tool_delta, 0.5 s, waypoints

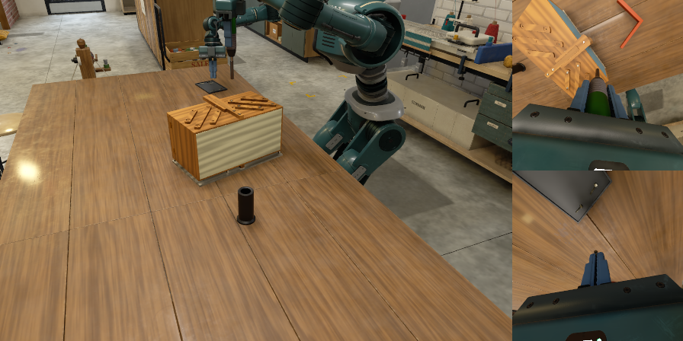R -183 517 1596, 1 95 -31, 100 -1 -2, 2. L -76 272 1167, 0 100 0, 24 0 97, 31. Base. Camera 1373, 0 53 85, 100 0 0

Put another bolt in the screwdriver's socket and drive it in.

R451521489508474425498 L517572480500500500470
